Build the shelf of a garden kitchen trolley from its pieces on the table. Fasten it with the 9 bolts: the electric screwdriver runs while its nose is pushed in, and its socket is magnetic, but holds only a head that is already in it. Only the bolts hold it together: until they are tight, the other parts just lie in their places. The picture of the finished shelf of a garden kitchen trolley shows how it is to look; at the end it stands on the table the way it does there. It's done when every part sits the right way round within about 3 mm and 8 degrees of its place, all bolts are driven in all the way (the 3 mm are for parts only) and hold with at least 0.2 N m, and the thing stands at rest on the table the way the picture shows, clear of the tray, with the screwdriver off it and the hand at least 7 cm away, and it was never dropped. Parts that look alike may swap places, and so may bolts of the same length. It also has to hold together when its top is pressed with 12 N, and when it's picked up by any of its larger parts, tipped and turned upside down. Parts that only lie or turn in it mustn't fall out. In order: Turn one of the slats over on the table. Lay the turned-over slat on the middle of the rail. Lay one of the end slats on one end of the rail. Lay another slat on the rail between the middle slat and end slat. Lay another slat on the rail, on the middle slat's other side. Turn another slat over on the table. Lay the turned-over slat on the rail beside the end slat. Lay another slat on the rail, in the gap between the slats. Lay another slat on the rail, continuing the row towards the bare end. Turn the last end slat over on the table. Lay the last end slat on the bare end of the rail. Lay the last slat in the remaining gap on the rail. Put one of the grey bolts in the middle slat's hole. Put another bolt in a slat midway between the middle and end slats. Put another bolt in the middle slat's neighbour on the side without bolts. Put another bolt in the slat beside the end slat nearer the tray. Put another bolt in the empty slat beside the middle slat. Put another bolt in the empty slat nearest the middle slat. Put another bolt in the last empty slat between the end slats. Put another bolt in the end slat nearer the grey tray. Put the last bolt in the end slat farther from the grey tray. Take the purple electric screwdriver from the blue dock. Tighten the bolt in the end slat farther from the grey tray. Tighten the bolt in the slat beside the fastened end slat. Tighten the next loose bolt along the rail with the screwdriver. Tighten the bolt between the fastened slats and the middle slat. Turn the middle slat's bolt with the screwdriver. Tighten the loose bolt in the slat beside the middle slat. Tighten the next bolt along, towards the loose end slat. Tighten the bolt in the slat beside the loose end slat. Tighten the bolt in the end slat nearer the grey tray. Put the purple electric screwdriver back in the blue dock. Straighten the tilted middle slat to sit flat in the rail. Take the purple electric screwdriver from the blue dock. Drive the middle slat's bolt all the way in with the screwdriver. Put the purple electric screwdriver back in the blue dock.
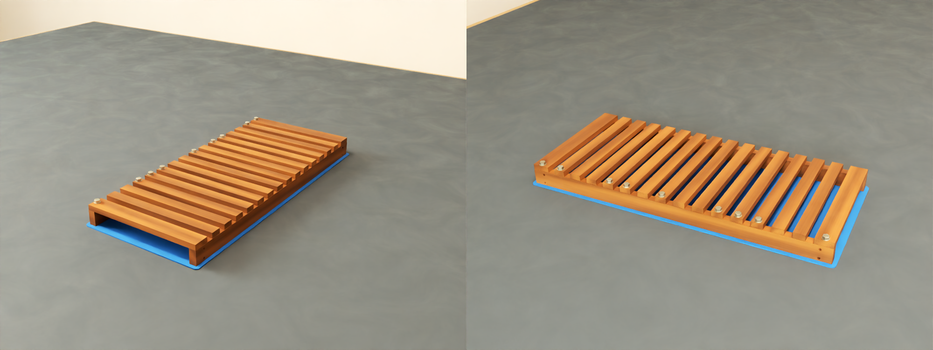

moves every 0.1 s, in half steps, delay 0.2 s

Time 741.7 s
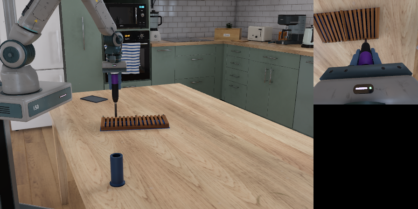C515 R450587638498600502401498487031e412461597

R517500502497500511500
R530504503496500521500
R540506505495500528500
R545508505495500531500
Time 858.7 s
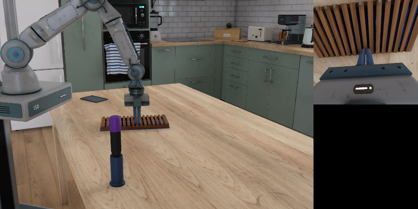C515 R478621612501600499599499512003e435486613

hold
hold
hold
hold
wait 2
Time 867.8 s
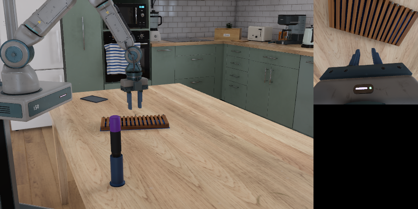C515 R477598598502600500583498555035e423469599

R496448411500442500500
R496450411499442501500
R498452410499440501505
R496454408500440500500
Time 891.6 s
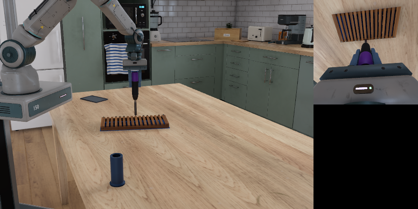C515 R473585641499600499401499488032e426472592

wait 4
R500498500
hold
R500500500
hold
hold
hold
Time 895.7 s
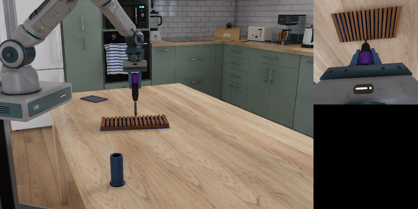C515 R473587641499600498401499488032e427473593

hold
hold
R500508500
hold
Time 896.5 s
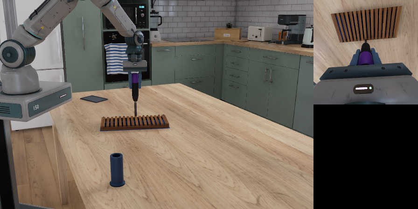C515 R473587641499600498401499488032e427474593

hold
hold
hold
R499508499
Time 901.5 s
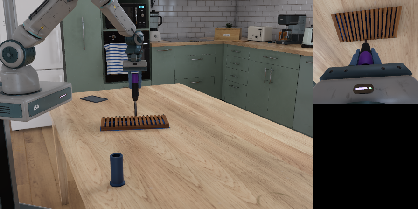C515 R474587641498600498401498488032e428475593

R540506505495500534500
R544510506494500536500
R541514506494500536500
R540516505495500534500
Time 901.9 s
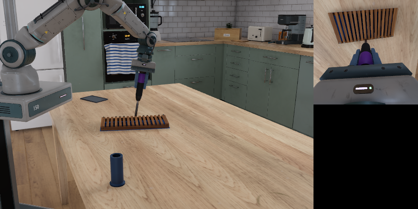C515 R481587642476597496404475489032e440490595

R533514503496500527500
R520510502498500517500
R510502501
R506496500
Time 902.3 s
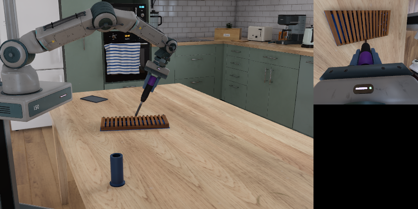C515 R489590643454588493412453490032e448509602

R506490500
R504486501
R501482501500500497500
R503470500501500493500
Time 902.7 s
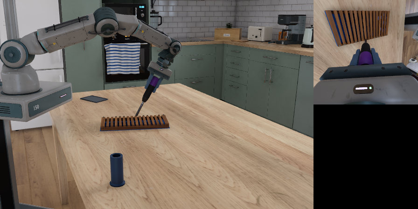C515 R491589643453588493413453490032e448509603

R504460498503500491500
R506460500501500493500
R504470501
hold
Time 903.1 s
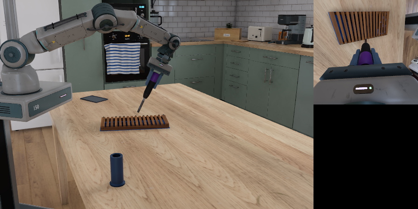C515 R491583643458590494410457489032e446503601

R500494500501500499500
hold
R499498499500500500500
hold
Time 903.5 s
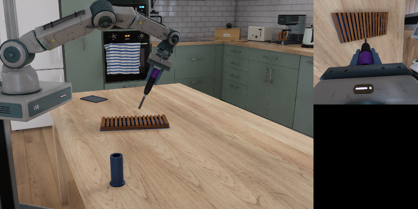C515 R492580643459591494410458489032e445502601

hold
hold
hold
hold
hold
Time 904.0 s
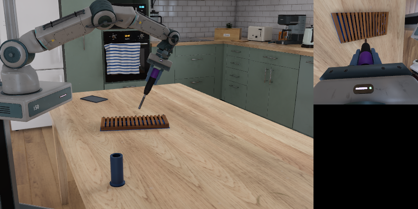C515 R492580643459591494410458489032e445502601

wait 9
R500496500
R500488497
R500478492
R495468479501500499500
R492464462500500497500
R488460437500500494500e479454447
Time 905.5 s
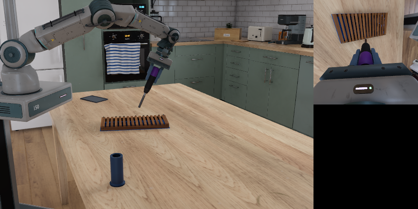C515 R492577641459591494410459489032e444499599

R488462417500500494500
R488464403503500494500
R489466398503500494500
R489470398500500494500
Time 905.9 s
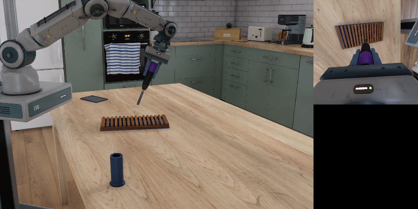C515 R489569625463593494408463489032e438488587

R486472398498500493500
R486472398500500492500
R486470398501500493500
R486472396501500493500
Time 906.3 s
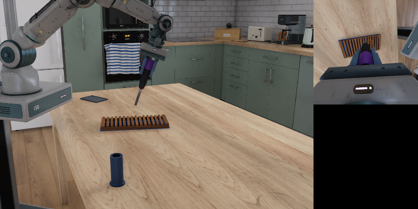C515 R486564603469595495406468489032e428478575

R486476396500500492500
R486478396500500492500
R485482397500500492500
R485486397501498493500e455482454
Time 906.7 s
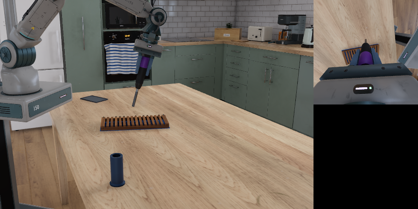C515 R483559581475597495404474489032e418471565

R483488396501498493500
R486492393501500490500
R486496393501500490500
R486500396500500492500
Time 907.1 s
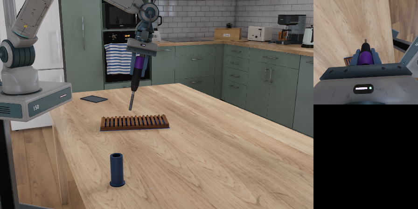C515 R479557559481598496403480488032e409468556

R486504396500500492500
R487504394501500493500
R487504391501500493500
R489504393500500492500
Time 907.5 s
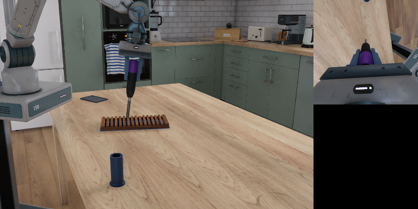C515 R476558537487599497402487487032e403468548

R487506397500500492500
R486506398501500493500
R486508396500500494500e482528452
R483510396500500494500
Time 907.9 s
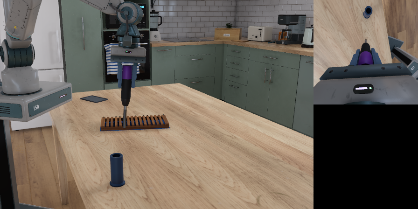C515 R473559514493600498401492487032e398472540

R483512401501500493500
R485510408501500493500
R487508421500500494500
R489504445498500496500
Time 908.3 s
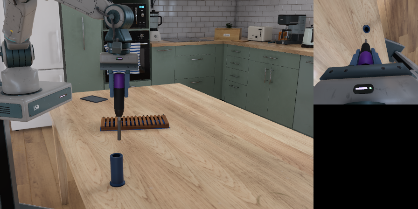C515 R470562493497600498401497487032e395479530

R494500469
R498498487
hold
hold
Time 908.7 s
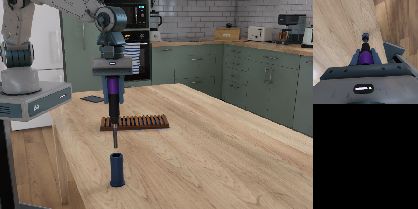C515 R468563485499600498401499487032e395482527

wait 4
R499500501
R500506503501500499500
R500520503
R501538501503500500500
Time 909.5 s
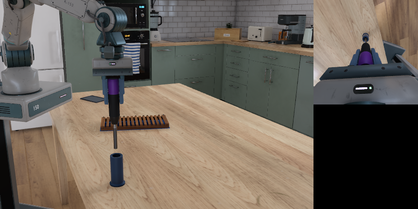C515 R468564485499600498401499487032e394482527

R501554501
R503564503
R500562503
R497556503
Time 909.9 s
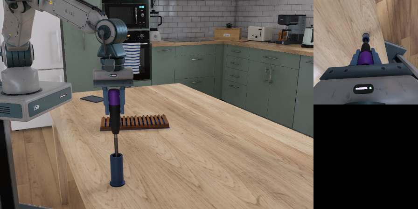C515 R469574485499600499401499487032e396486525

R497546500
R499538501
R500530503
R499524501
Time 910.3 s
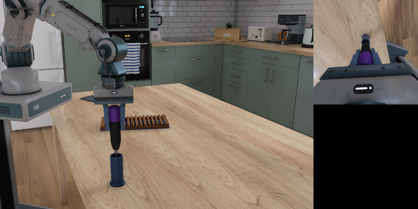C515 R468585485499600499401499487032e398490522

R500518500
R500514500
R500508500
R499506501
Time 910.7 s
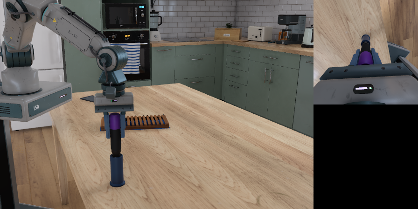C515 R469590485499600499401499487032e399492522

hold
hold
hold
hold
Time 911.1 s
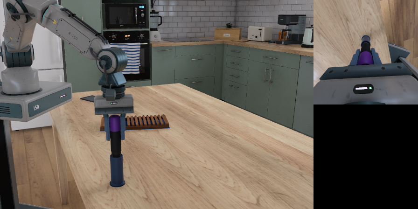C515 R468591485500600499401500487032e399493521

hold
R500502503501500501518
hold
hold
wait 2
